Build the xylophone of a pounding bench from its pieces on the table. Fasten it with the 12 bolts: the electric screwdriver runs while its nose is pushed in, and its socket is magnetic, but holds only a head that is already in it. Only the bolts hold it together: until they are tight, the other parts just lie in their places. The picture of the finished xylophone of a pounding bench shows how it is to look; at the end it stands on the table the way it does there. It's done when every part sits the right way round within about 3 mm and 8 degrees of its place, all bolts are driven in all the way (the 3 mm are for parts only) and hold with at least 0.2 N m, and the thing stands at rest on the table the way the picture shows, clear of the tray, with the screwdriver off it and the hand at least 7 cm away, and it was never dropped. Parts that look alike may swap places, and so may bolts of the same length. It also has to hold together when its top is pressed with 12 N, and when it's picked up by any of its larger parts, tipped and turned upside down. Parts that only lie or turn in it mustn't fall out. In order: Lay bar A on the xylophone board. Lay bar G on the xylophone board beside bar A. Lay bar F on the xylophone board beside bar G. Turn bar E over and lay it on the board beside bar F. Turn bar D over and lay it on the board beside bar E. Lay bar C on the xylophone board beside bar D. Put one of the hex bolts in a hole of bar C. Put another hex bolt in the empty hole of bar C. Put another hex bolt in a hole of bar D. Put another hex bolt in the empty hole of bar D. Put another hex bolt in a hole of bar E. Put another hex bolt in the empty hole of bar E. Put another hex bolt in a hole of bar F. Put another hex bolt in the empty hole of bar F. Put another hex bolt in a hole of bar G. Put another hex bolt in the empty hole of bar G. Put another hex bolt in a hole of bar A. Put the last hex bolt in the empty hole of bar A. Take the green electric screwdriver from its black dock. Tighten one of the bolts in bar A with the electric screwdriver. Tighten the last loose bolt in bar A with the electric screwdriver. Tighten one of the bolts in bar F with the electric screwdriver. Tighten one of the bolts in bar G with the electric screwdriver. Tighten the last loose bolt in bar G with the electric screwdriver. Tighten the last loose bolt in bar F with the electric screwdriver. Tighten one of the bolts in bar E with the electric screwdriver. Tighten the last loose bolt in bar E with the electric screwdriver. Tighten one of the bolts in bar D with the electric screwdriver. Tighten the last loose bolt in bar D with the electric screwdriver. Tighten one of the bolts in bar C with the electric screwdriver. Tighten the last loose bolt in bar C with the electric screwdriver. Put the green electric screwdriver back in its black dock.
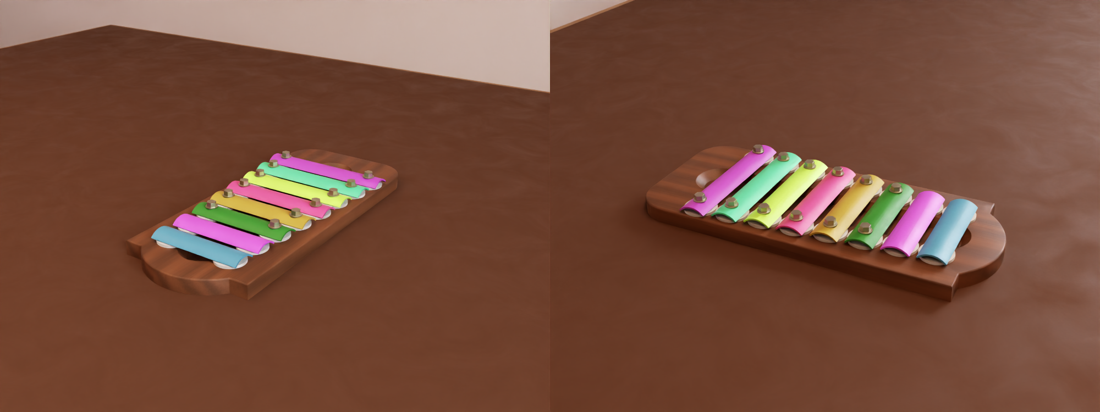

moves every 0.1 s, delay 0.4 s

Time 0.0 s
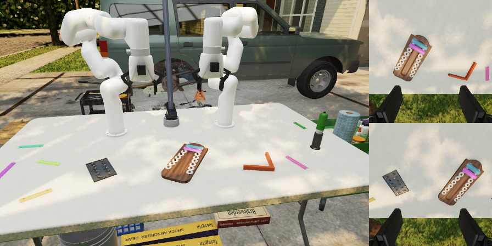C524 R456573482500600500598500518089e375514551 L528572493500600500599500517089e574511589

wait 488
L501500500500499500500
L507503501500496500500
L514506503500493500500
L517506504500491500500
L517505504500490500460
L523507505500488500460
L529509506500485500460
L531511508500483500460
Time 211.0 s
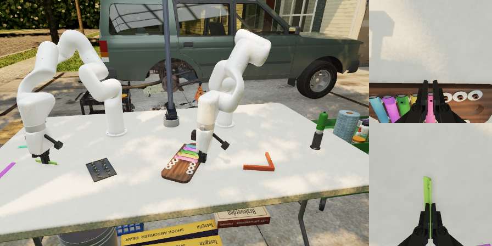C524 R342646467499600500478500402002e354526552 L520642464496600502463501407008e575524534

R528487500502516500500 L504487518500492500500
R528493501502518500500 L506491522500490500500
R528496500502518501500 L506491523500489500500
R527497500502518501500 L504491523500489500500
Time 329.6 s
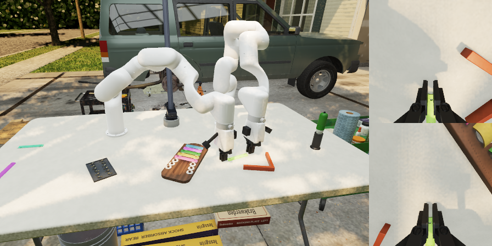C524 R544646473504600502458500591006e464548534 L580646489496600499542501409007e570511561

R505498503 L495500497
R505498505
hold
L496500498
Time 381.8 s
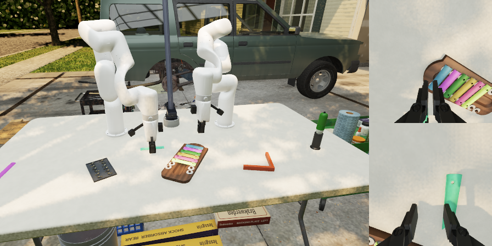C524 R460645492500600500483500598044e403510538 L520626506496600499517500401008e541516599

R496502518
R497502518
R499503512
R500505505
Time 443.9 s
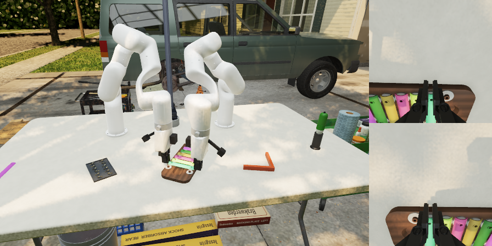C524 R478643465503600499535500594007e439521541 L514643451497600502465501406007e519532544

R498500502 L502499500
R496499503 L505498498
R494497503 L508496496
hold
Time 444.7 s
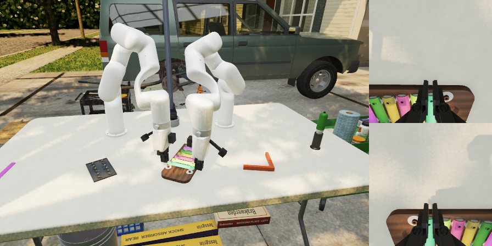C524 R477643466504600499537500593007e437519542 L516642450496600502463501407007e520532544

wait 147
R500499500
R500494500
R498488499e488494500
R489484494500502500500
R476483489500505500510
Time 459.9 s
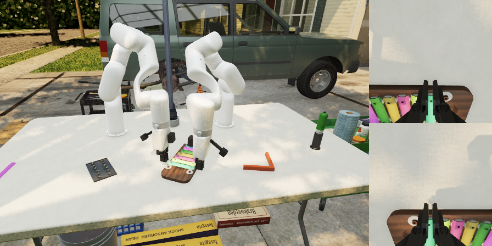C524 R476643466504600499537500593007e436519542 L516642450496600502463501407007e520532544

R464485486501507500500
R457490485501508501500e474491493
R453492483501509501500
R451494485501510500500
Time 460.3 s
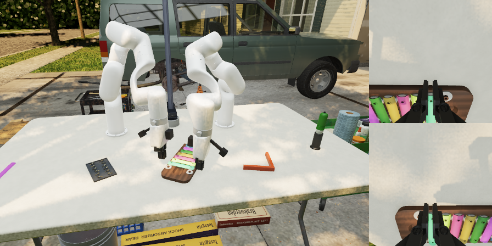C524 R473637465504600498539500592007e432517542 L516642450496600502463501407007e520532544

R451497487501509500500
R449499485500509501500e478496493
R449500486500510501500
R447500487500510500500e474498493
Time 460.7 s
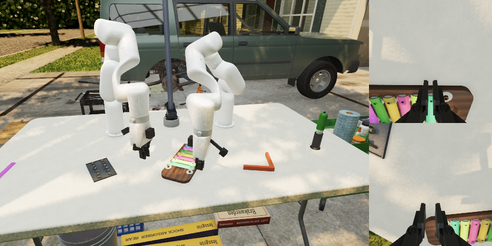C524 R454633458504600499551499586017e421513540 L516642450496600502463501407007e520532544

R448500491501509500500
R446499492501510501500e492499500
R451498493500509501500
R448498492500510501500
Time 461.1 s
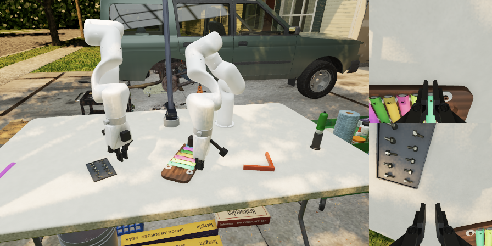C524 R431632452503600499563499578016e411511537 L516642450496600502463501407007e520532544

R447499494500510501500
R447499495500510500500
R446499496500510500500
R447499496501509501500
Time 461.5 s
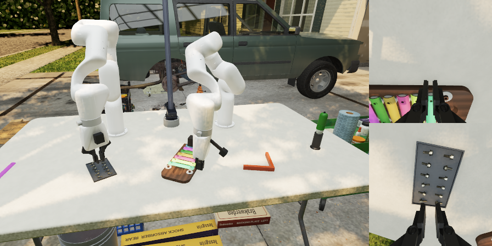C524 R407632449503600499574498568016e404511536 L516642450496600502463501407007e520532544

R447500498501509501500
R447501502500510501500
R448502504500510501500
R445503505500510500500
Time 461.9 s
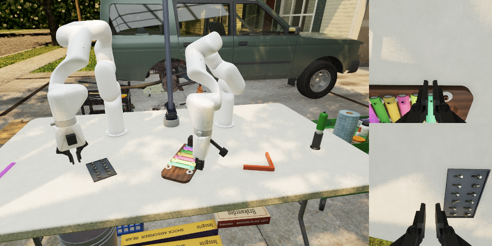C524 R384632447503600499583498556016e394511534 L516642450496600502463501407007e520532544

R445503507500510500500e474507502
R447502507500509501500
R448502508500509501500
R448503510501510501500
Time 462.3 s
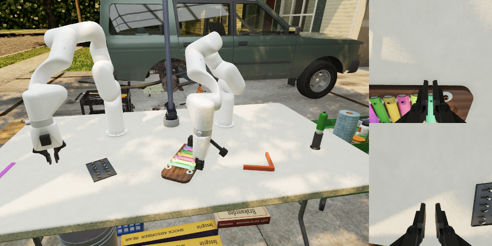C524 R360632448502600499590499543016e383513534 L516642450496600502463501407007e520532544

R448503511501510501500e478509502
R451503510500509501500
R450503511500509500500
R452504510500509500500
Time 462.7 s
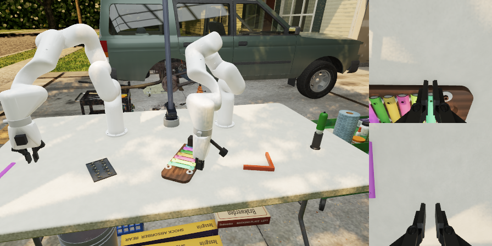C524 R337634452502600499596499529016e373516534 L516642450496600502463501407007e520532544

R457510509500508501500e478514501
R467516507500506501500
R482516505
R493512500
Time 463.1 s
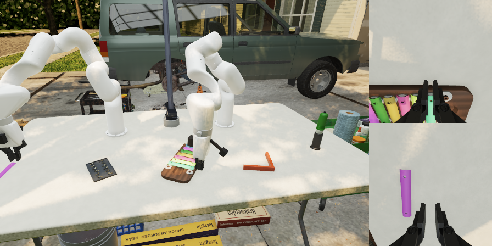C524 R314635457501600500599499515016e364520535 L516642450496600502463501407007e520532544

R499507499
R500503500500501500500
hold
hold
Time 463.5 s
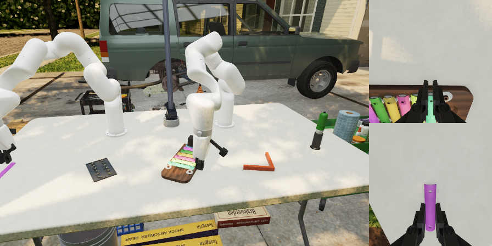C524 R302641460501600500600499508016e355526535 L516642450496600502463501407007e520532544

hold
hold
R500499500
hold
hold
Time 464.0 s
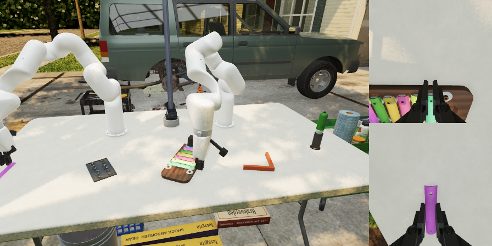C524 R302642460501600500600499507016e354527534 L516642450496600502463501407007e520532544

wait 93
R500502500 L500499500
R501506499 L500496500
R501509498500499500500 L501492499
R500510498 L503487497
R500509499 L507484494500499500500e508494500
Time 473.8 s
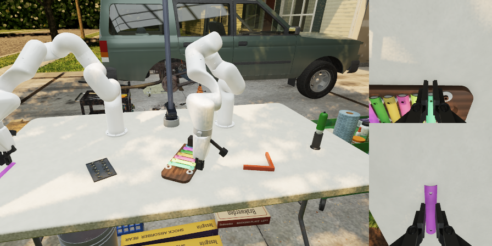C524 R302642460501600500600499507016e354527534 L516642450496600502463501407007e520532544

R503508498500499501500 L514483488500497500500
R507504495 L522486483500495500500
R513503493500497500500 L525488481500495500500
R518504491500496499500 L526490480500495500500
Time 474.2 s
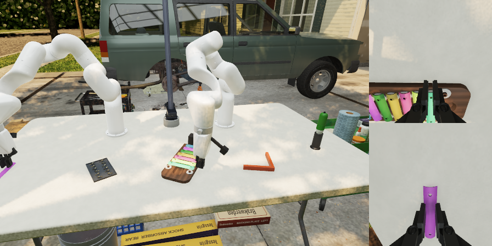C524 R302645459501600500600499508016e353528533 L517639450496600502463501407007e521531544

R525504487500495499500 L527491478500494500500
R531504484500494499500e502500495 L527493478501494500500
R533504483500493499500 L527495478500495500500
R530504485501493499500 L529496478500494500500
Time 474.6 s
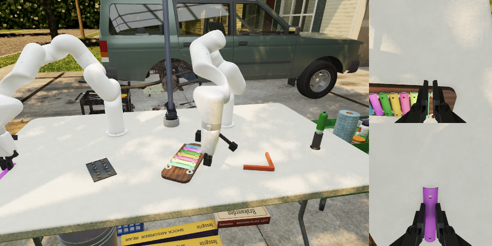C524 R305647458499600500600501510017e353529532 L525632443496600502469500405007e524531541

R533504484501493499500 L530495477500494500500e513510480
R532504486500493499500 L530495477500494500500
R531503487500493499500 L527497478500495500500
R534503487500493499500 L525499480500495500500
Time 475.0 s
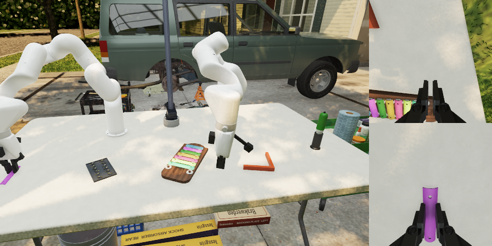C524 R315647452499600499598501517017e355528530 L536629433496600502477501403007e527535534

R535503487500493499500 L520498485499496501500
R534503489501493499500e502501494 L515499490499497500500
R535504488501493499500 L511500493500498500500
R534504489500493499500 L506500494
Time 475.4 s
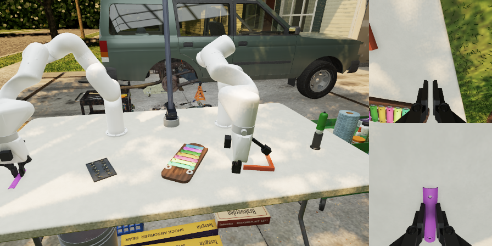C524 R326647445499600500596501527017e357527526 L549627423496600502486501401007e532540524

R535505490500493498500 L504500497
R536505490501493499500
R538505489501493499500
R537506489501493498500e501504490
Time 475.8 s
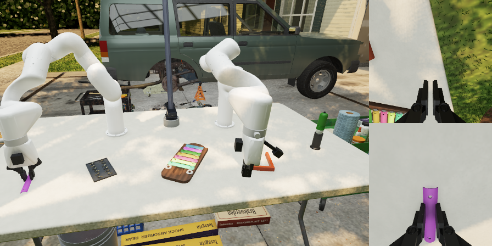C524 R340647439499600500593501536017e360526523 L556627418495600501491501400007e536544520

R534506490500493498500
R535506491500492499500
R536505491501492499500
R536504491501492499500
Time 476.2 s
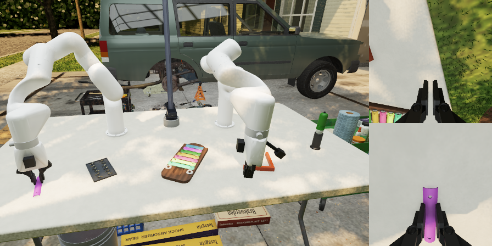C524 R353647434499600499589501545017e363526520 L557627417495600501491501400007e536545519

R536504492501493499500e501505490
R536503493501493499500
R536503493501492499500
R537503493501492498500
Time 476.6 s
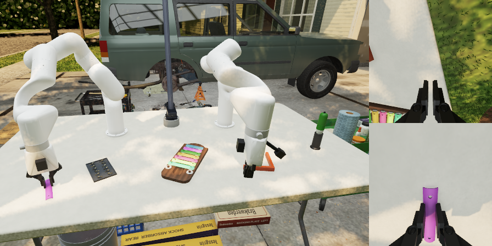C524 R366647429499600499585501553017e365527516 L557627417495600501491501400007e536544519

R534502495500493499500
R534502496500493499497
R536502495501493499496e505505489
R532502494501493500509
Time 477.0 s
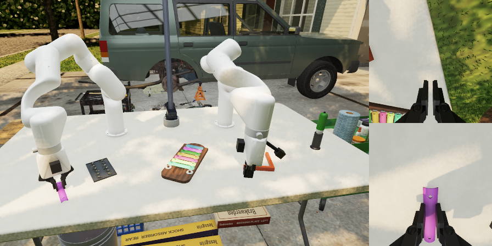C524 R380647425499600500579501562017e367528512 L557627417495600501491501400007e536544519

R533503495500493500500
R534503496500493499500
R534502496500493499500e505507489
R533501497500493500500
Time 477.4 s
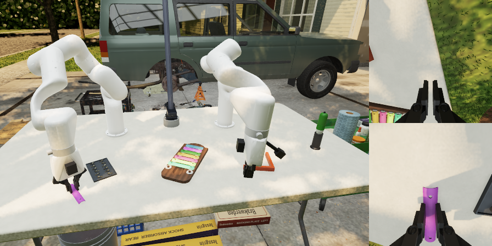C524 R394647422500600500572500569015e370529508 L557627417495600501491501400007e536544519

R535501498500493500500
R533502499501493500500
R531502499501493500500
R533503499500493499500e507508489
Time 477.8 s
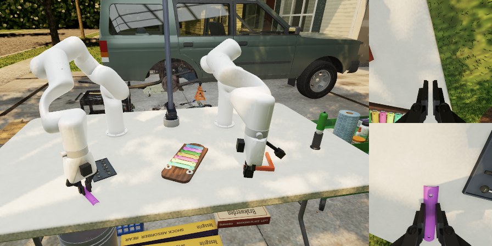C524 R407647420500600500565500576016e373531503 L557627417495600501491501400007e536544519

R535503499500493499500
R533502500500493500500
R536502501500493500500
R534501501501493500500
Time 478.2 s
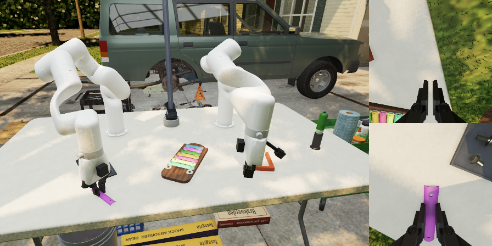C524 R421647418499600500557500582016e377533499 L557627417495600501491501400007e536544519

R532502501501493499500e510509490
R531502502500493499500
R533502502500494500500
R537503504500493500500e515510490
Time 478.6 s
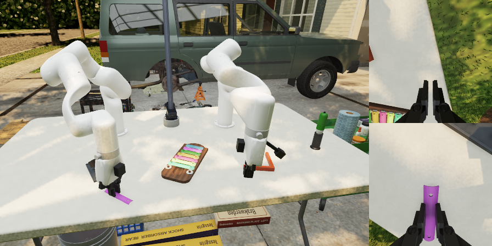C524 R435647417500600499548501587016e382536494 L557627417495600501491501400007e536544519

R532503503500493500500
R531503502500493500500
R534503505501493499500
R533503505500494499500
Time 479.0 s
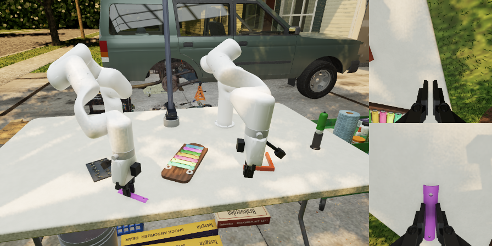C524 R449647418500600500540500592016e388539490 L557627417495600501491501400007e536544519

R531503504500494500500e515510492
R534503506501493500500
R532504505500493500500
R532504506500493499500
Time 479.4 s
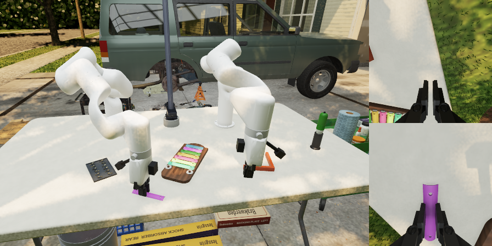C524 R463647418500600500530500595016e394542487 L557627417495600501491501400007e536544519

R532504507500494499500
R531504508500494500500e517512495
R529504508501494500500
R524505506501495500500
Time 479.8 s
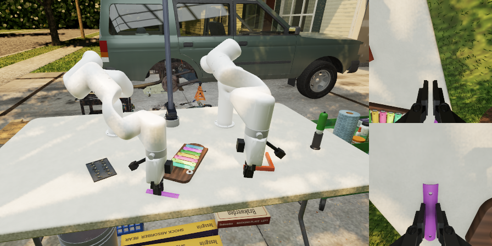C524 R476647419500600500521500598017e402546484 L557627417495600501491501400007e536544519

R519505505500496499500
R515505505500497499500
R508505504
hold
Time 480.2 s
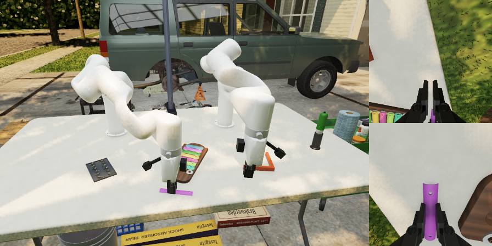C524 R488647421500600500513500599017e409550482 L557627417495600501491501400007e536544519

hold
hold
hold
hold
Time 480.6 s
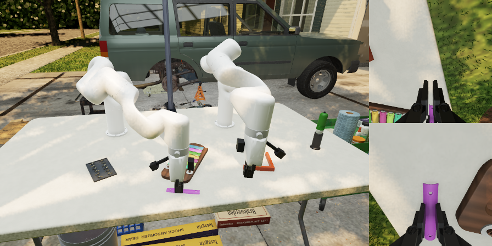C524 R494647422500600499509501600017e413552482 L557627417495600501491501400007e536544519

hold
hold
hold
hold
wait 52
